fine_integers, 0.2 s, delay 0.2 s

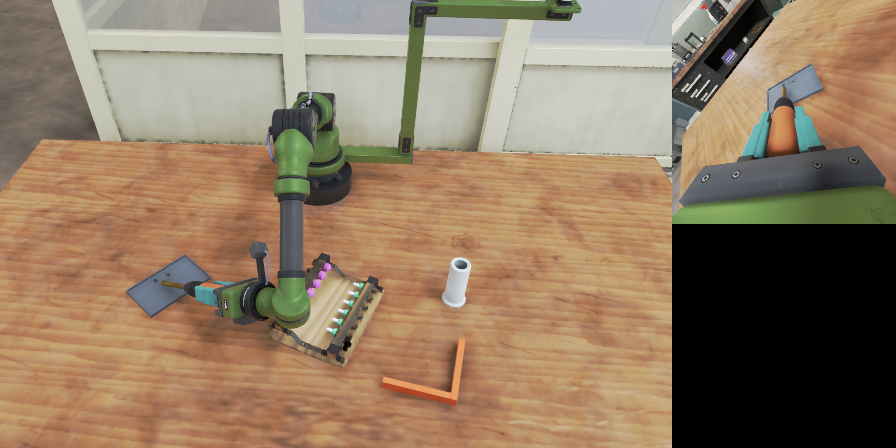R 438 -171 82, -46 -79 -41, -69 61 -40, 32. Camera 1109 109 884, -74 -4 -68, -6 100 0
43841,-17067,8160,6209,-20349,9387,3199

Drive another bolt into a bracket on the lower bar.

43387,-18901,7448,6196,-20311,9401,1482
